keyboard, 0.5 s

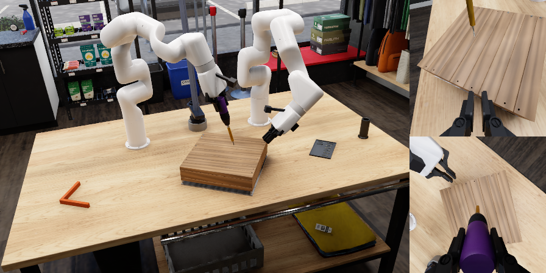R 25 606 1342, 31 95 -2, -55 16 -82, 36. L 223 786 1373, -71 69 -14, -10 10 99, 11. Camera 946, -3 49 87, 100 6 0

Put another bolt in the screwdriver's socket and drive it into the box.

R> a87 f11 w46 k1 e1 j9 x36 L> d101 f25 w29 k4 e8 l21 x2
